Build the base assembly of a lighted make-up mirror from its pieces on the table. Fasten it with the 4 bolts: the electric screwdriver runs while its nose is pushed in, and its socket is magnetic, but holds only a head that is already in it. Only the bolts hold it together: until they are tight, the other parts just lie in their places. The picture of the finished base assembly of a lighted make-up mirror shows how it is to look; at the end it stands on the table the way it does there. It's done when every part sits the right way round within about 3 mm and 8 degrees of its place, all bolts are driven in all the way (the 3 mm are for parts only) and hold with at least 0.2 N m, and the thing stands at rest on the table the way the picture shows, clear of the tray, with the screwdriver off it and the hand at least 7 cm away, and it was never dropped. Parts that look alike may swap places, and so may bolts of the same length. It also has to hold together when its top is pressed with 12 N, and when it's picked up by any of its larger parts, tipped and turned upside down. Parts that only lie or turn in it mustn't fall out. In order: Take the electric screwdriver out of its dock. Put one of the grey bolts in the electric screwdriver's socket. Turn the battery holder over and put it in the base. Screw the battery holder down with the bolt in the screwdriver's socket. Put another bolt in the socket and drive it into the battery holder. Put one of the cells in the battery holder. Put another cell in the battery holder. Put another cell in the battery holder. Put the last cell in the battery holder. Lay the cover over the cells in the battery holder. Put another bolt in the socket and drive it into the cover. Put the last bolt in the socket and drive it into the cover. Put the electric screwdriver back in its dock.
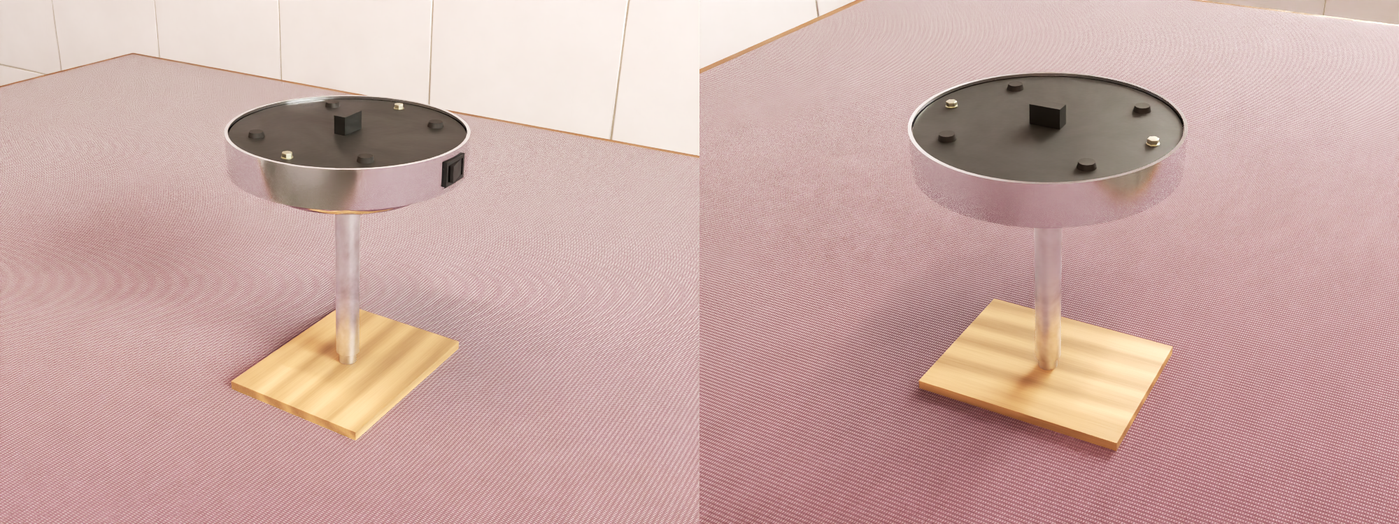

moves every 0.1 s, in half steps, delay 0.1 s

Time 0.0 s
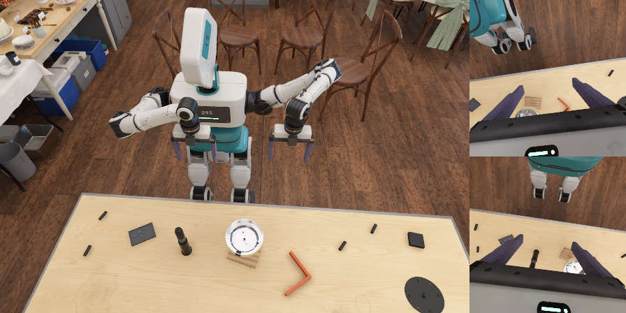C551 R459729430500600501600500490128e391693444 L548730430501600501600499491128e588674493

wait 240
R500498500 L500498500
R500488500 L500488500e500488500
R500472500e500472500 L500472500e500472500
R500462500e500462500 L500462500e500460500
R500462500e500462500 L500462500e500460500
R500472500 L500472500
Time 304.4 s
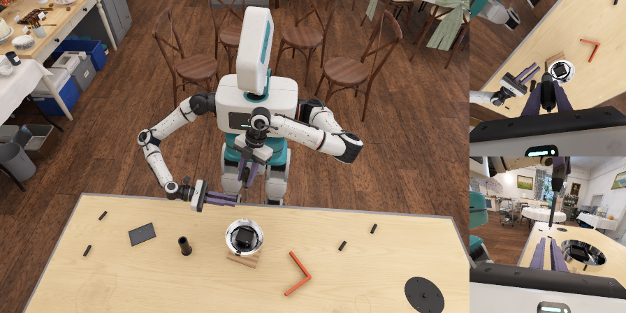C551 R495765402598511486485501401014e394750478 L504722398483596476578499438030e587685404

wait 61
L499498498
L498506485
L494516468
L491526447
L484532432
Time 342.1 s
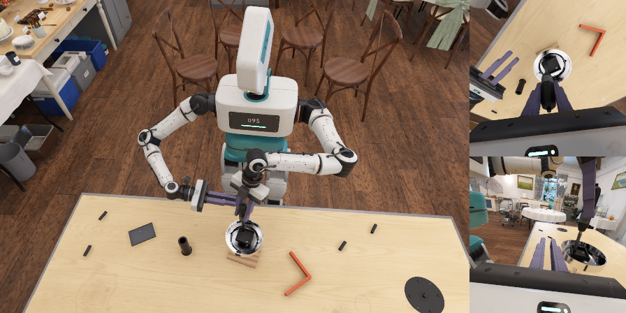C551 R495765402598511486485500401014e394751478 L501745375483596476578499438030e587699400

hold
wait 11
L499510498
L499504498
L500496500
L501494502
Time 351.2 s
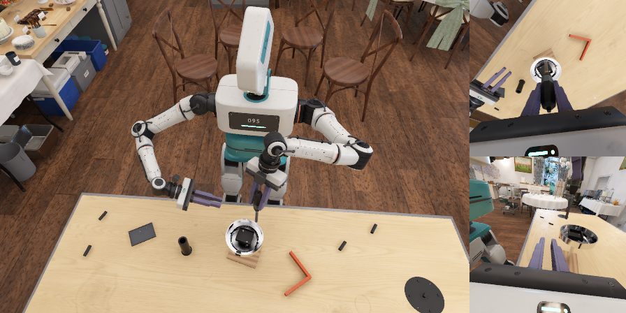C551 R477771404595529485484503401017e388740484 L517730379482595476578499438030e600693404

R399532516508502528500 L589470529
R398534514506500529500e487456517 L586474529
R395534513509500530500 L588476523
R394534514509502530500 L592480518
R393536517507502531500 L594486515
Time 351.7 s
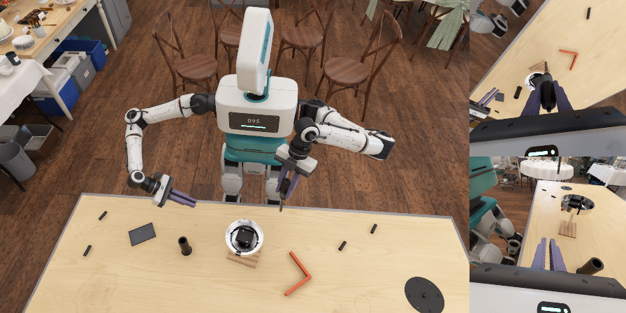C551 R448780408583555487481506402010e383728490 L541723387482595476578499438030e621693414

R392534515507502531500 L588494513
R394530512509502530503 L580504511
R395530509507504531503 L564508508
R393530505507504531503 L545508508
R391530507507502531494 L525504506
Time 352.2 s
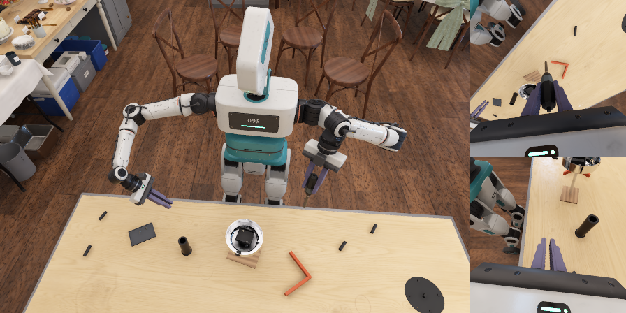C551 R419789411564576490477507403013e382723492 L563722390482595476578499438030e637699428

R391530511506502529500 L510502501
R389528515506504529500
R388528518507504531500
R391530518506504532495
R393532517506504532500
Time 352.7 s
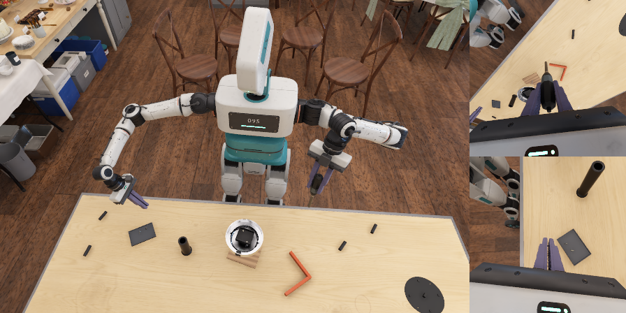C551 R388797415540591494472506404004e382723491 L567723390483596476578499438030e639700430

R392530515506504532500
R392526513505504530500
R399520511505504530500
R409516509505504527500
R427514508502502522500
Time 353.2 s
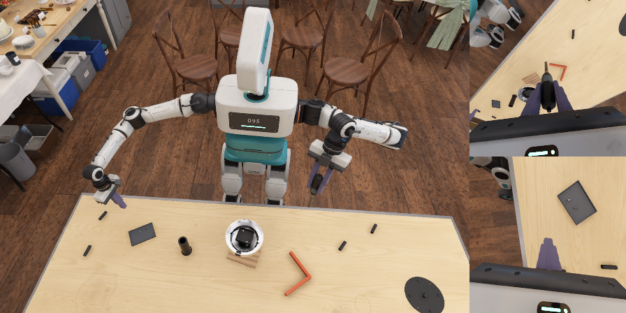C551 R359804419514599498467503406000e383725488 L566723390483596476578499438030e639700430

R448512504501502516500e501498490
R468506501501500509500
R486502500500500504500
hold
hold
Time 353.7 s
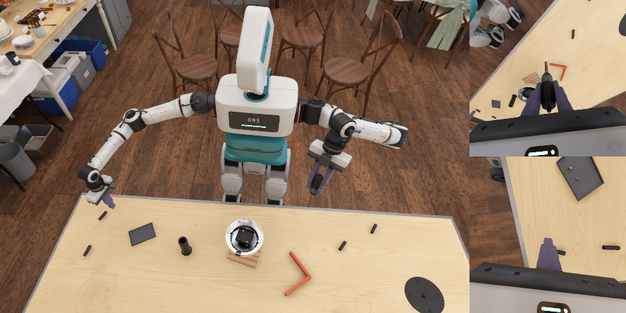C551 R346806421502600500465500406000e383726485 L566723390483596476578499438030e640699430

hold
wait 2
B500500499
R499500506 L494498499 B500500492
R490500525500504500500 L484498493500504500500 B500500479
R478502549500508500500 L469498488500508500500 B500500464
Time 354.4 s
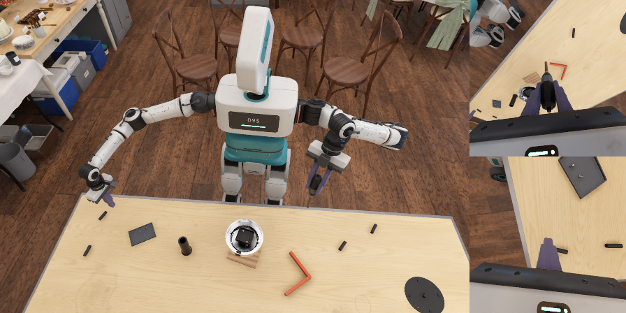C551 R345806425501600500463500407000e383725487 L564723389482596477577499436030e639699429

R472502569500512500500 L457498487500510500500 B500500450
R475500574499512498500 L452498487500512500500 B500500440
R483498567497510499500 L457498491500512500500e472490477 B500500433
R492500552500508500500 L469498496498508501500 B500500430
R498500534500506500500 L480496498498504501500 B500500430
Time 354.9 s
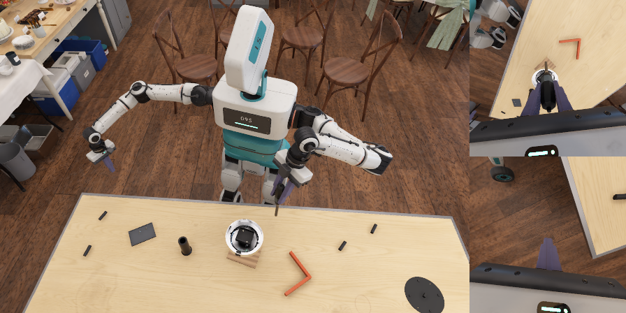C551 R330806482501600499436500423000e384718525 L528723381476596484553499415030e615698401

R500500514 B500500434
R500500496502498499500 L504498500 B500500441
R500500474502496499500 L517498501500496500500 B500500451
R498498454500494500500 L529498498500492500500 B500500463
R494500438500490500500 L539498495500490500500 B500500478
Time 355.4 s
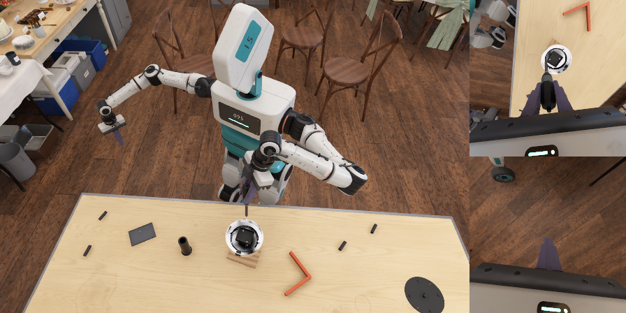C551 R332807524501600499421500439000e395717557 L503723382473596489534499406030e589697382

R492500423500488500500 L548498494500490500500 B501500494
R492500411501486502500e480534444 L555498494500488500500 B506500512
R491498402503486501500 L561500493500484500500 B513500530
R495500397503484501500 L562500494500484500500 B520501545
R501502403500484500500 L558500499502486499500 B526502557
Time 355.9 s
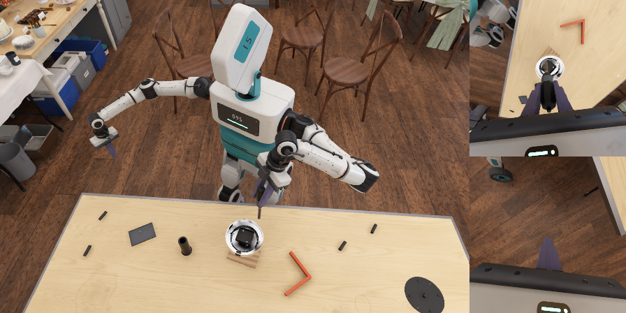C551 R328806491501600499431500427000e389726542 L519723378475596484549498413030e599699384

R505500421501488502500 L547498504502488499500 B529502563
R507500444501492502500 L534500505500492500500 B530501564
R504500472 L515500505500496500500 B527501560
R498500504 L498498501500500500500 B523501550
R492500533498504501500 L483496496500504500500 B516501536
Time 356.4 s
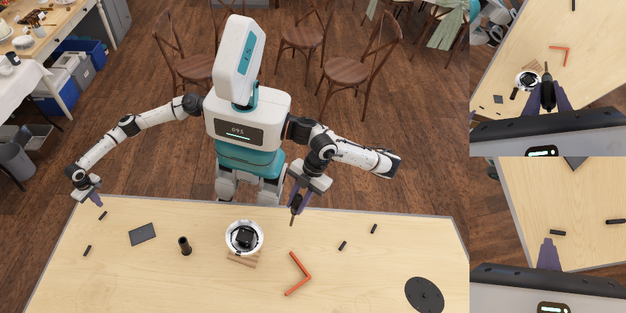C551 R331806419501600500457501410000e377731483 L548723370480596478573499432030e623701400

R481500561498510501500 L466496491500510500500 B508500518
R474500580499514498500 L452498487499512498500
R474500580499512498500 L452498487499512498500
R483500556497508499500 L466498491500508500500
R494498525500504500500 L485498495
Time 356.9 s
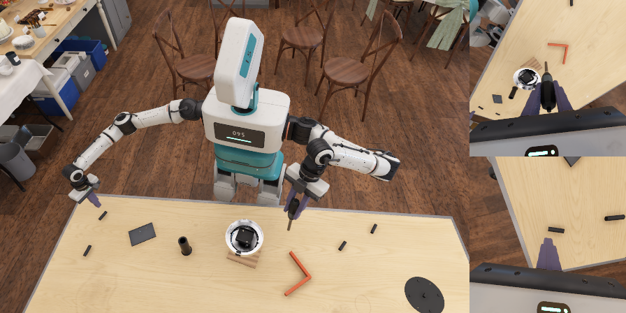C551 R328807424501600500454500411000e373727482 L542723366480596479570498428030e620700396

L496498498499502503500
hold
hold
R499500503
R498500504 L498498501
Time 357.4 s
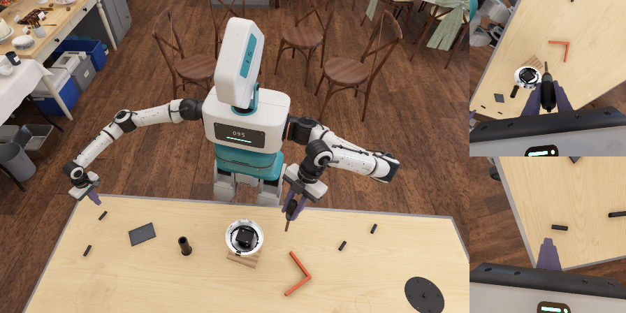C551 R328806426501600500453500412000e373726485 L541723365479595479569499427030e619700395

hold
R502500499 L500498500
hold
hold
hold
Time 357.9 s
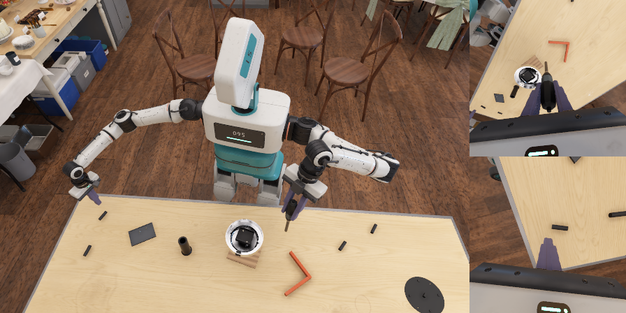C551 R328806426501600500453500412000e373726485 L541723365479596479569499428030e619700394

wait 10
R500504496
R504518483500498500500
R507530474
R507528474500498500500
R504520481498498501500
R504510491498498501500 L501498502
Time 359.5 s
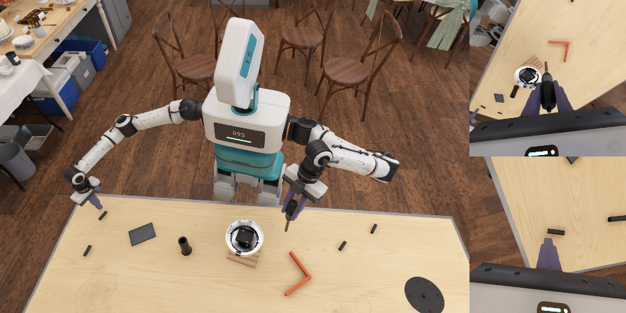C551 R329811422501600500454500411000e374730480 L541723365479596479569499428030e619700395

hold
hold
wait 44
R501500497
R508504486
R515508474
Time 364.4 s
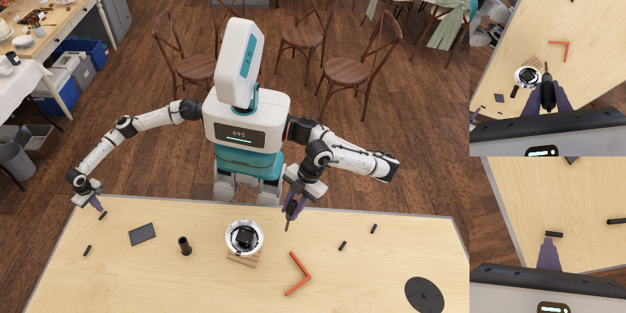C551 R329813420501600499454500411000e374730480 L541723365479596479569499428030e619700395

R516510473
R515508479
R510510489
R504512495
hold
